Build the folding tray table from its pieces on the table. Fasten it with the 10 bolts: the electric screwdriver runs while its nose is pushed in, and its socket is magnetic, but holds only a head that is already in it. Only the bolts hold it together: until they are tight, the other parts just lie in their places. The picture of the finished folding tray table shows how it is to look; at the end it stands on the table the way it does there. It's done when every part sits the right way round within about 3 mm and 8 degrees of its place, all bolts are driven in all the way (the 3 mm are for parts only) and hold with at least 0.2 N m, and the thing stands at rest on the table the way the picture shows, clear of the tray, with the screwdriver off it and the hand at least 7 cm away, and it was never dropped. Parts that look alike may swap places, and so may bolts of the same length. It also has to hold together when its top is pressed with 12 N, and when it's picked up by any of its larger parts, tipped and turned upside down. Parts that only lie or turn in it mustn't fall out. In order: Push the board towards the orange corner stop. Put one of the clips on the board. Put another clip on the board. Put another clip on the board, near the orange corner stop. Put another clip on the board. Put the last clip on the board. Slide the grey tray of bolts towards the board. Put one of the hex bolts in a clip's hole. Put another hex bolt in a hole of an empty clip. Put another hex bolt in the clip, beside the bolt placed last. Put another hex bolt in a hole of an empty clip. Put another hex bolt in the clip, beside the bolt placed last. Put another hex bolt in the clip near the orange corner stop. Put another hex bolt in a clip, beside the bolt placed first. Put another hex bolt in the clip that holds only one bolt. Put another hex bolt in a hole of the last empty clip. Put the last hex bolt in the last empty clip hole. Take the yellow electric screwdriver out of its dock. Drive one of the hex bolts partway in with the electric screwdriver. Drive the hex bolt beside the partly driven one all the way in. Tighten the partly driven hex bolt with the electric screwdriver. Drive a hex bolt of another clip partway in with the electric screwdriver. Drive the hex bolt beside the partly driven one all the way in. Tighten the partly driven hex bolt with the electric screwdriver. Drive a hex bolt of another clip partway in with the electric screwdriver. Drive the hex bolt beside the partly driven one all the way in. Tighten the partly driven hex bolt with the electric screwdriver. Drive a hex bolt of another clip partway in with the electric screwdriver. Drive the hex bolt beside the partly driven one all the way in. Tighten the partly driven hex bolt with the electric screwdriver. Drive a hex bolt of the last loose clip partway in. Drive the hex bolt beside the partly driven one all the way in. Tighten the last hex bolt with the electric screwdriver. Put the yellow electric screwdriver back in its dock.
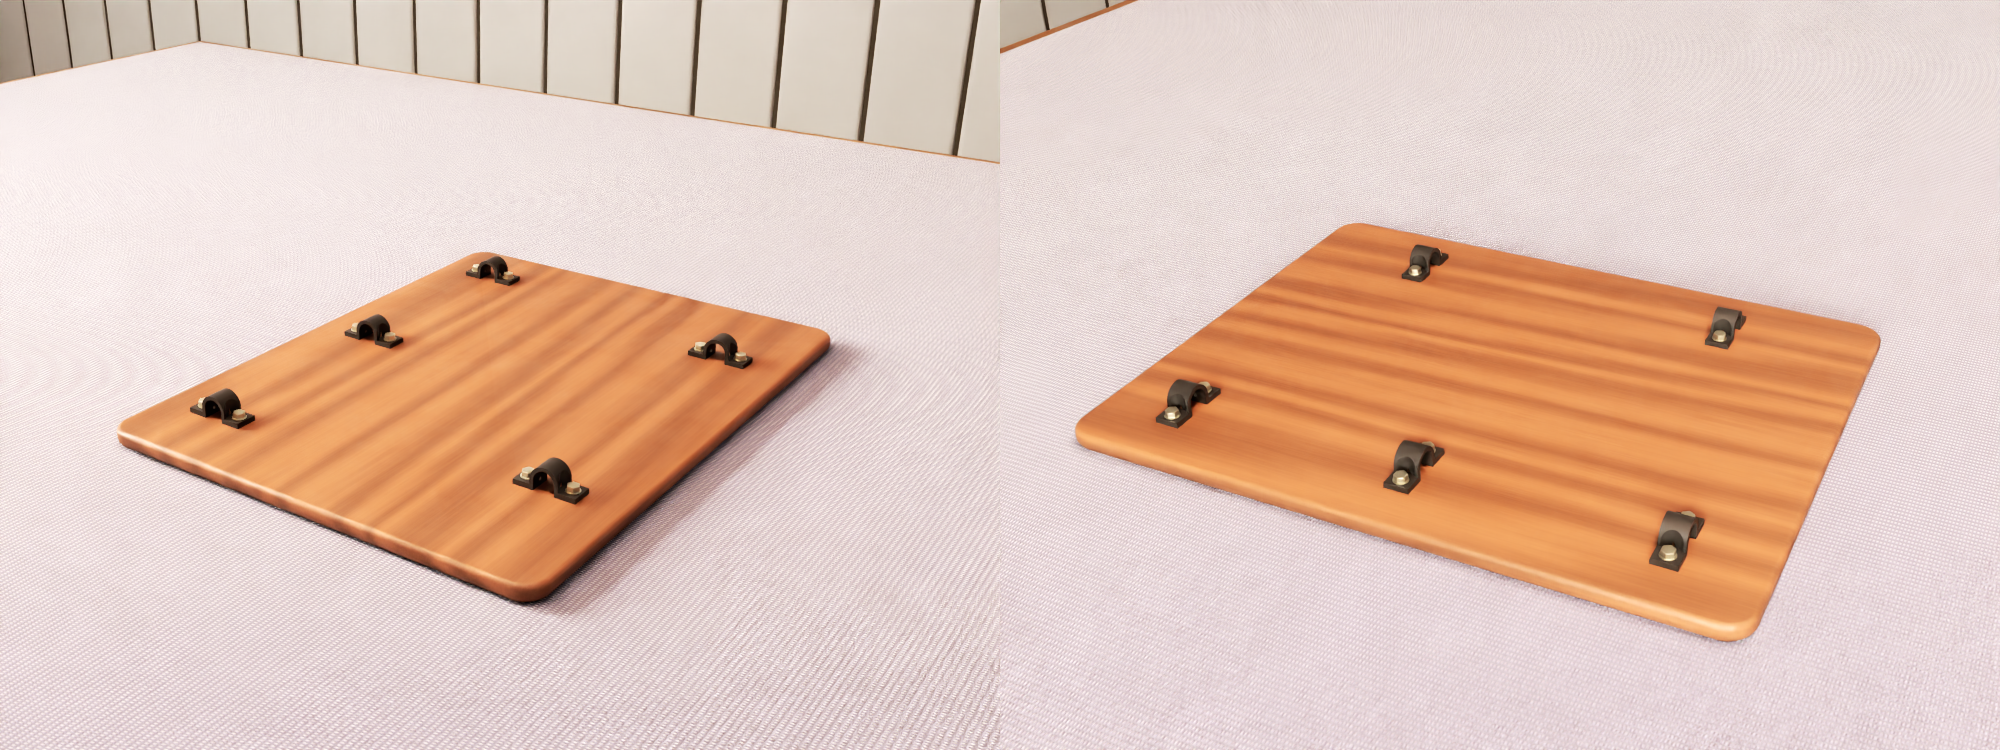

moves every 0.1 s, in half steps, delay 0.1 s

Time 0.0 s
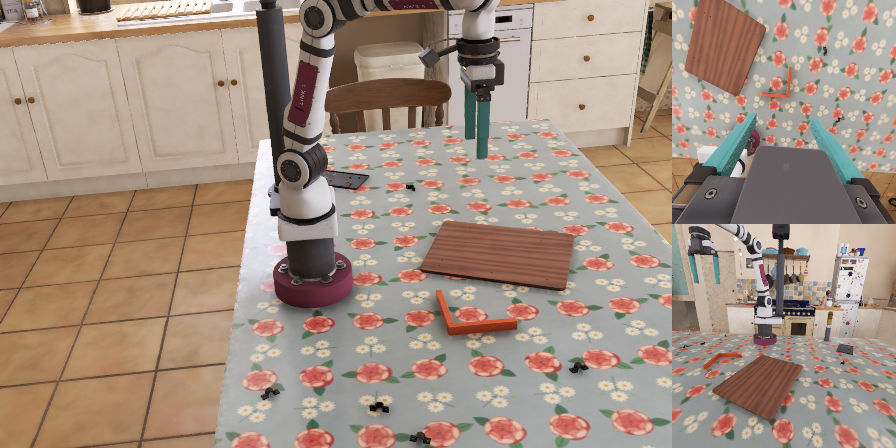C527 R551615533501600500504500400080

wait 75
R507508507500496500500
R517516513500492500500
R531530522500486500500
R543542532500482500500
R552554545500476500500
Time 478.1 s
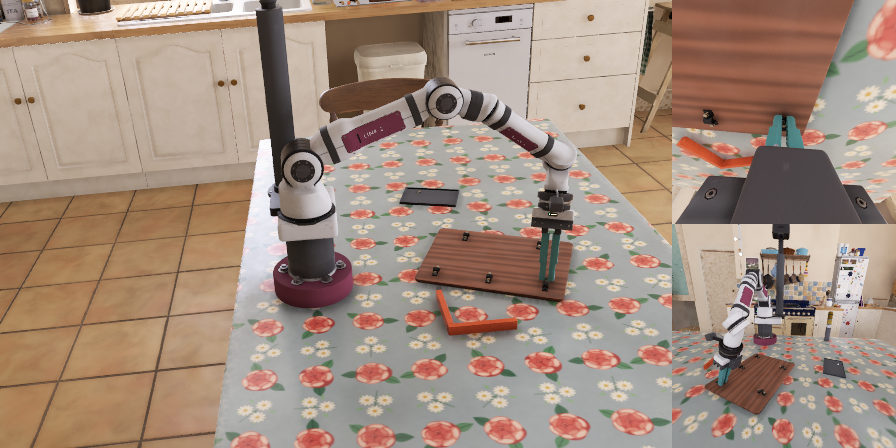C527 R595703563487593465594499465006

hold
hold
R498502500
hold
R498500498
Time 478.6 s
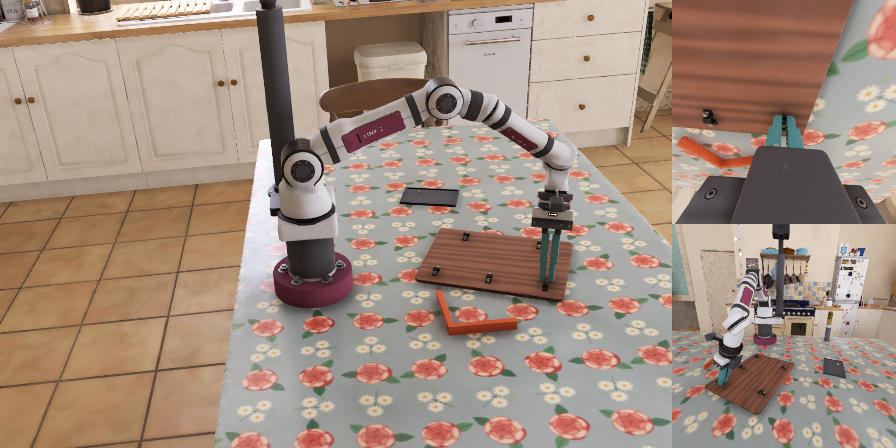C527 R595703563487593464594499465006

R500500498500502500500
R502502500
hold
R502502502
R500500502
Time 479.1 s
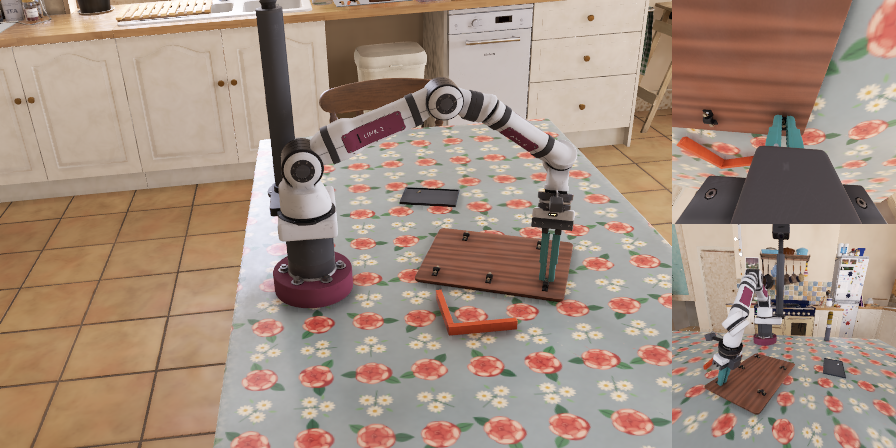C527 R595703562487593464593499464006

hold
hold
R500502500
hold
hold
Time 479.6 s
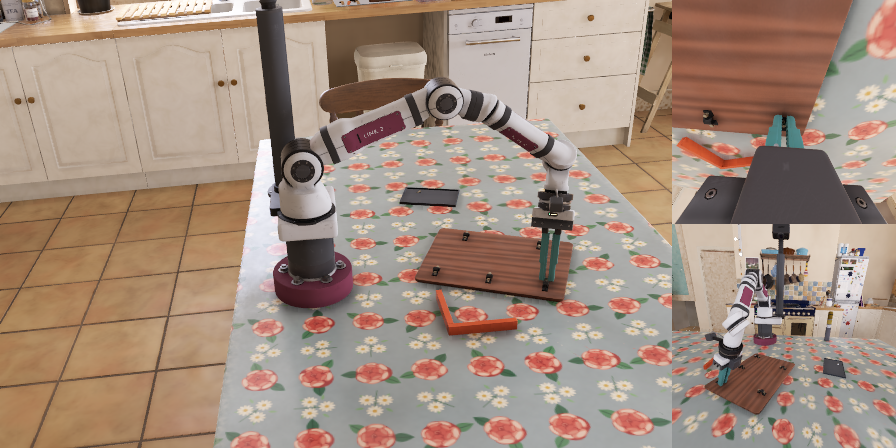C527 R595703563487593464593499464006

hold
hold
hold
hold
hold
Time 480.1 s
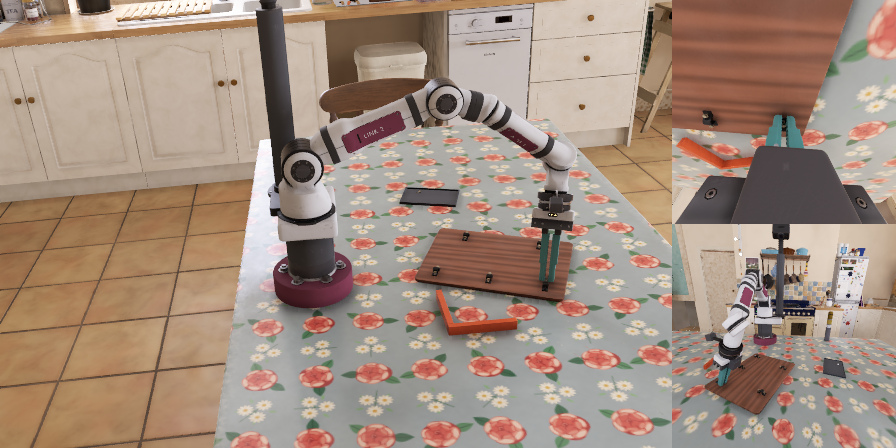C527 R595703563487593464593499464006

hold
hold
hold
R498500500
R498502498
R498502500
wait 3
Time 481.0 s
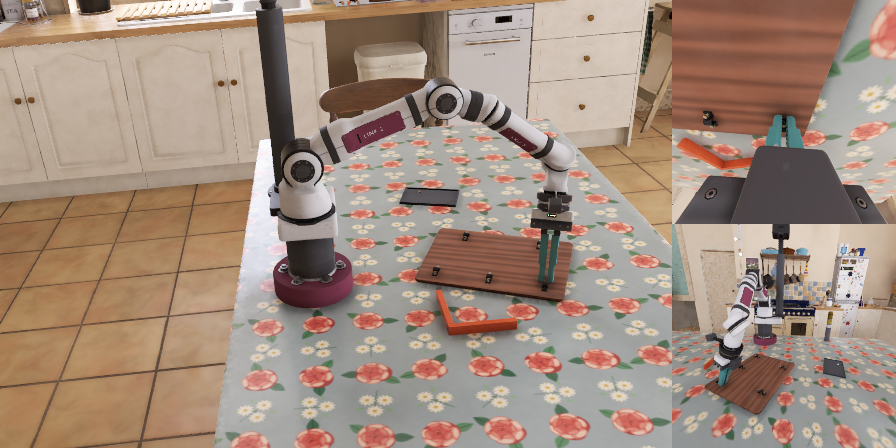C527 R595703563487593464593499464006

hold
hold
hold
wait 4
R500502500
hold
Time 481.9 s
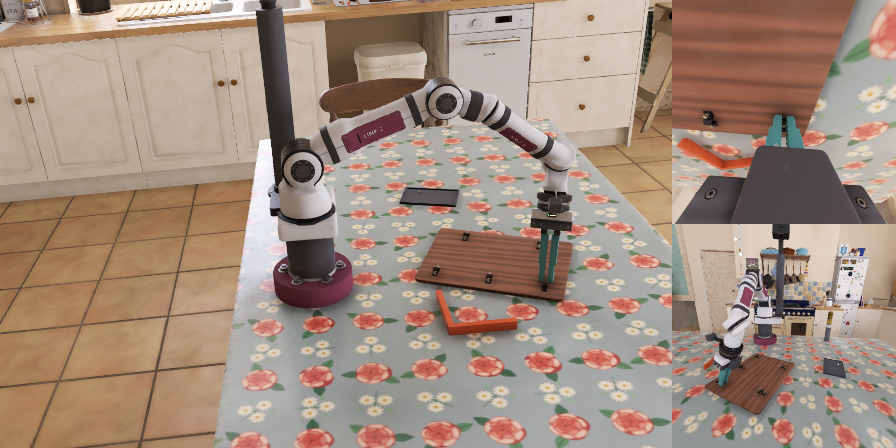C527 R595703563487593464593499464006

R500502500
hold
R502502498
hold
hold
hold
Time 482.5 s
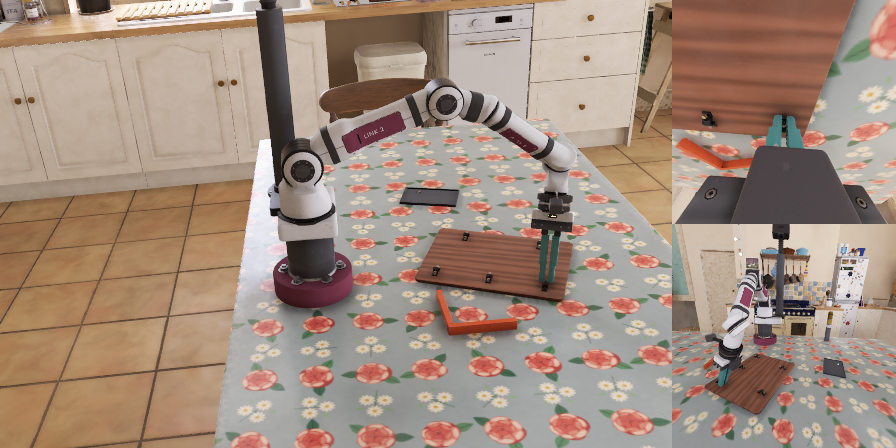C527 R595703562487593465593499464006

hold
hold
hold
hold
hold
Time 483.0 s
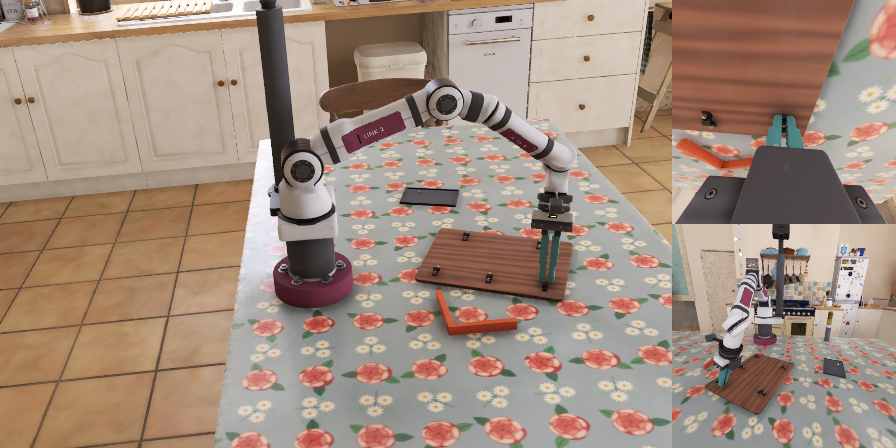C527 R595703562487593465593499464006

hold
hold
hold
hold
hold
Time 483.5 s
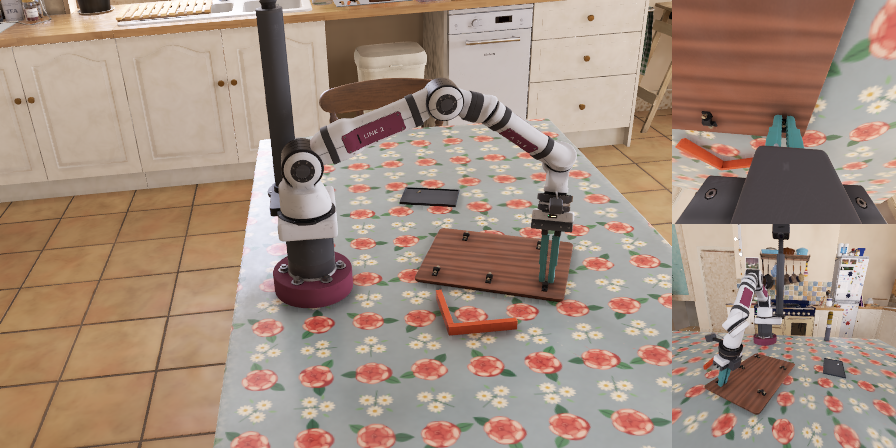C527 R595703562487593465593499464006

hold
hold
hold
hold
R500500500
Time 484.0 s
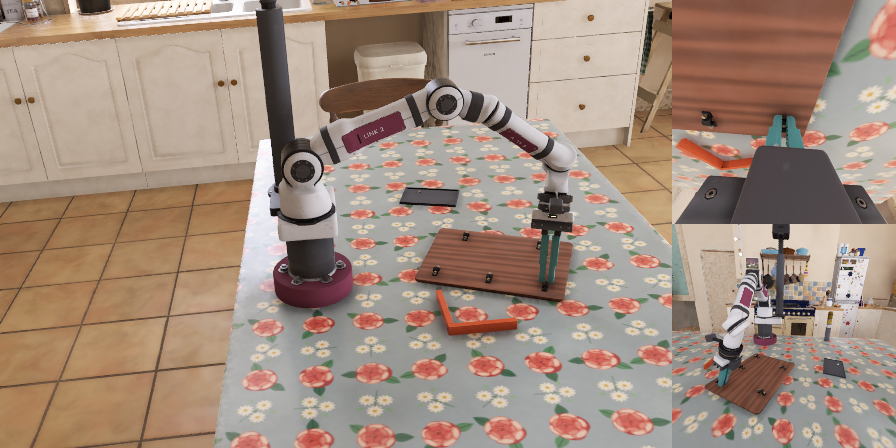C527 R595703562487593465593499464006

hold
R500498500500500500515
R500498500500500500504
hold
R500502500
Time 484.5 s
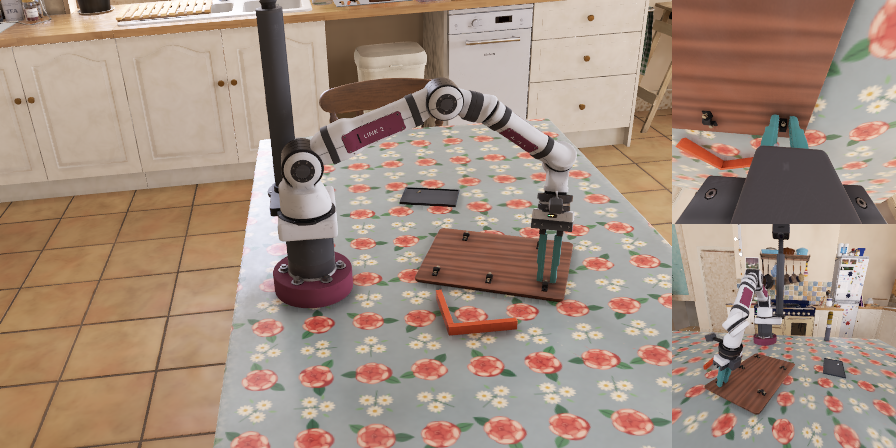C527 R595703562487593465593499464012

hold
hold
hold
R500496500
R500492500
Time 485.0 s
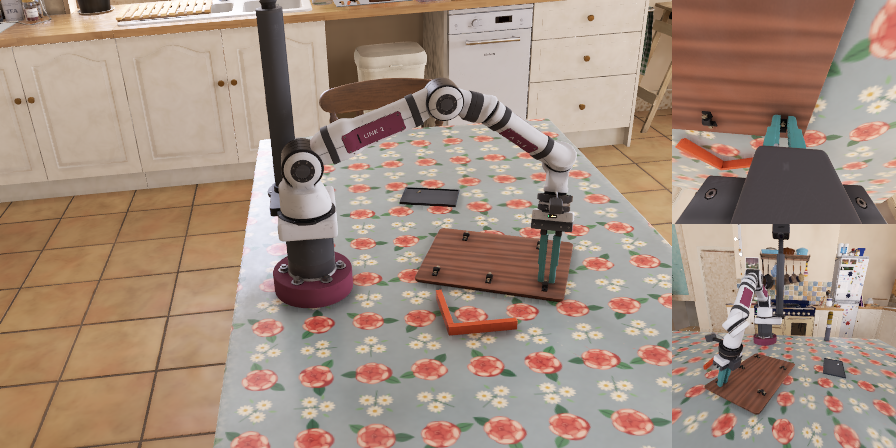C527 R595703562487593464593499464010

R500486500
R500482500
R500482500
R500486500
R500492500
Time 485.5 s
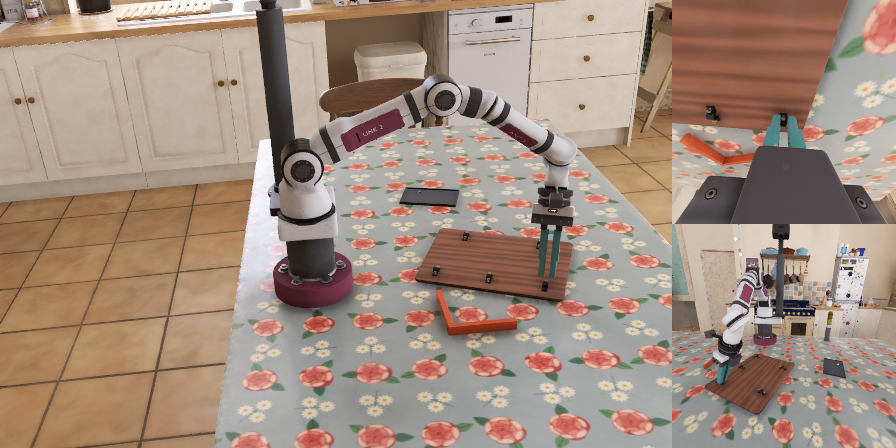C527 R595700562487593465593499464010

hold
hold
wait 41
R501498506500498500500
R500496512500494500500
R504492528502488500500
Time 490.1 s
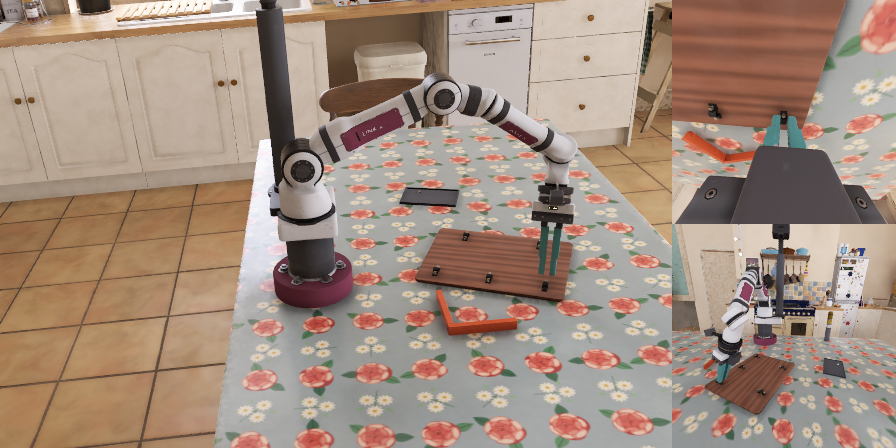C527 R595699563488593464594499465010

R509490545504482499500
R510488567506472499500
R507488586508464498500
R502490600510458498500
R497498607510456500500
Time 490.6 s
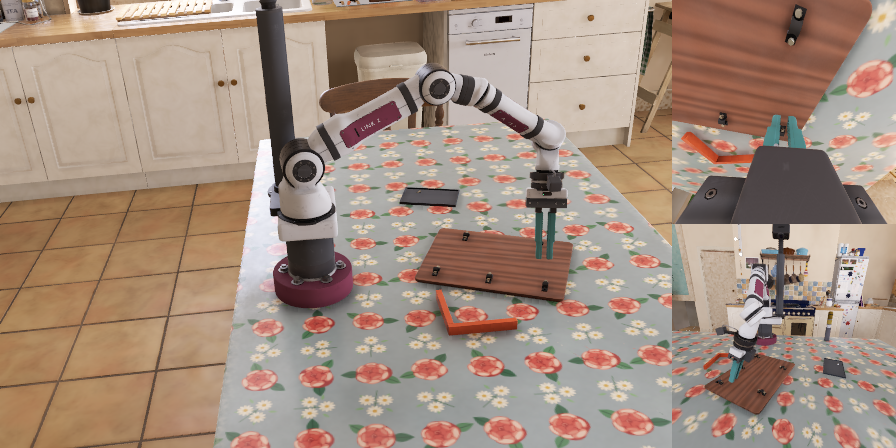C527 R597696577496594466599499485010

R493500607510456500500
R491500608511456502500
R486498611511456502500
R480498612511456502500
R473496610511458504500
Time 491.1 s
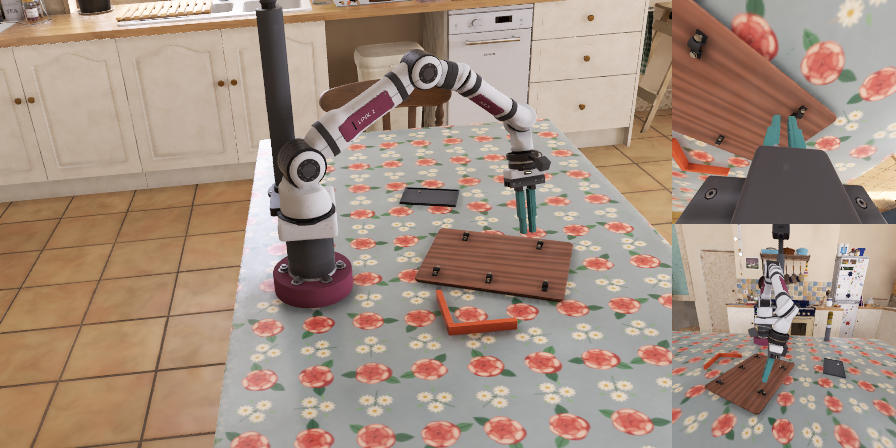C527 R594695608508596475596499528010

R471494608511458506500
R465496607511456506500
R458498605509456506500
R452500604509456506500
R448502605509456506500
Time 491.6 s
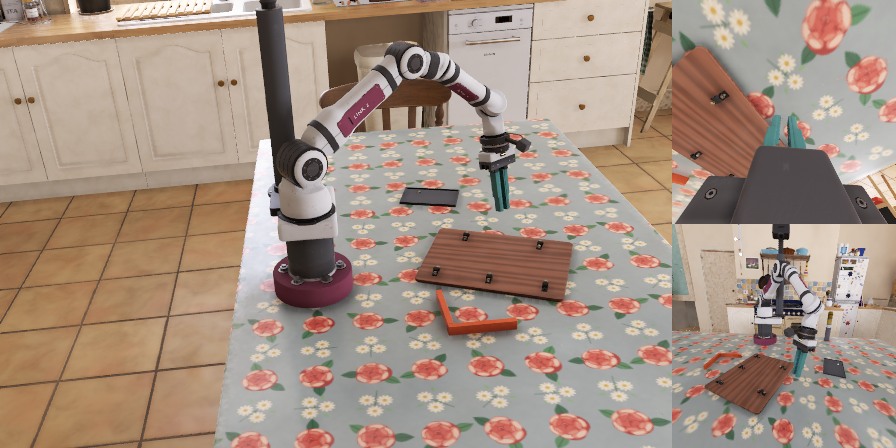C527 R584694636512598486578500563010

R441502602507456507500
R436502599508458509500
R431504594508458509500
R429506590506456509500
R428504586506456509500
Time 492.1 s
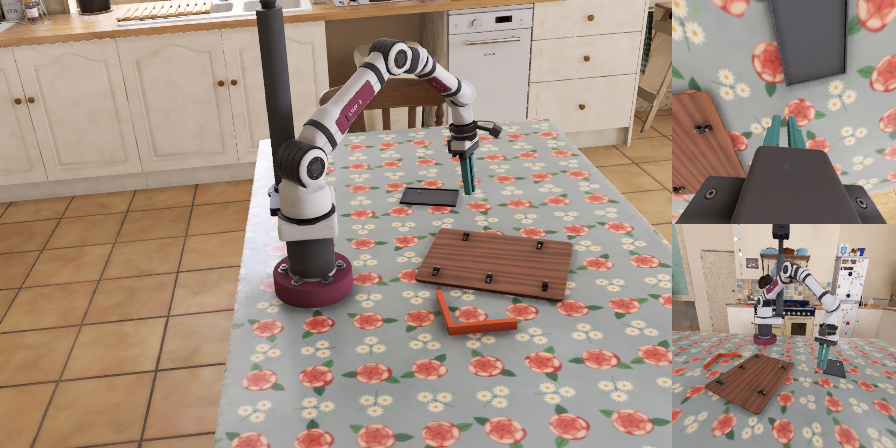C527 R570695659510599495552499586010

R427504584504458509500
R425506574504460509500
R426512566504462509500
R435516554504468509500
R450520543502474508500
